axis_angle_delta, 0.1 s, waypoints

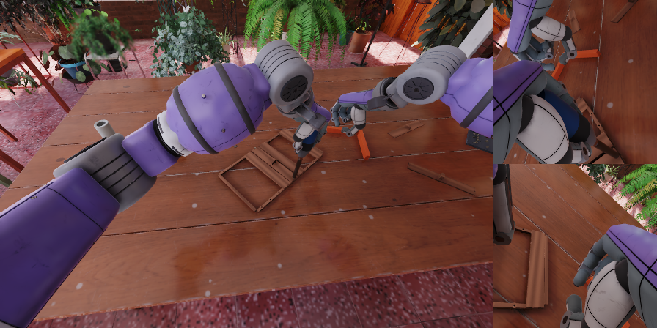R 572 -297 133, 0 0 -100, 98 21 0, 5, tips 17 33 107, 18 61 108, 7 44 74, -10 40 66. L 504 -175 150, 1 3 -100, -52 86 2, 28, tips 15 -27 123, 21 -70 125, 4 -69 124, -12 -67 122. Base. Head -5 50. Camera 182 -7 480, 64 -5 -77, -8 -100 0

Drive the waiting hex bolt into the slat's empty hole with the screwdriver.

right position: 0.0 0.0 0.0; gripper: 0.5; thumb: 0.0 0.0 0.0; index: 0.0 0.0 0.0; middle: 0.0 0.0 0.0; ring: 0.0 0.0 -0.1
left position: 0.0 0.0 -0.1; rotation: -0.73 -0.64 0.24 0.8; gripper: 1.3; thumb: 0.3 -2.8 -1.0; index: 0.0 1.6 -0.5; middle: 0.1 0.7 -0.3; ring: 0.0 0.0 0.0
base: 0.0 0.0 0.0
head: -0.1 0.0
